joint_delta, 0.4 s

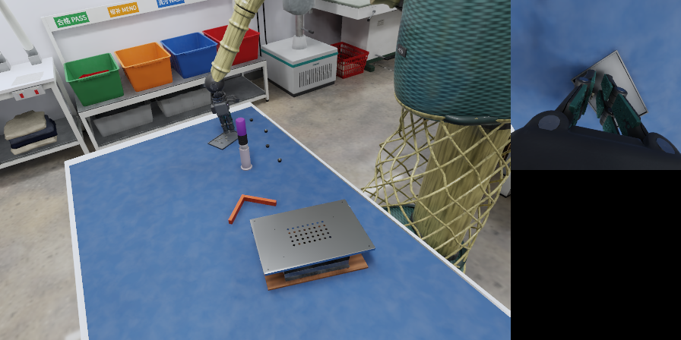R joints 107 11 3 76 -12 -38 3, 818 -324 37, -12 1 -99, 4 100 0, 14. Torso joints 763. Base. Camera 724 1043 831, -1 -79 -61, -99 8 -9

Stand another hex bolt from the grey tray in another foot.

R495498498498512503520498 B500500500
